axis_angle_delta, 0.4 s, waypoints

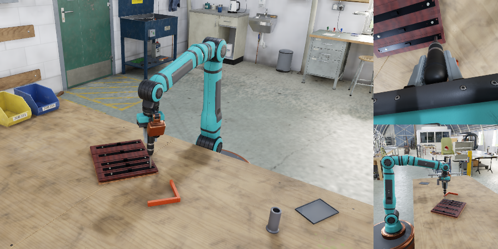R 652 6 170, 0 0 -100, -81 58 0, 32. Base. Camera 1671 808 858, -77 -47 -43, -54 84 5

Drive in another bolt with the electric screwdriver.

position: 2.6 -1.7 2.4; rotation: 0.95 -0.29 -0.14 0.1; gripper: 0.0
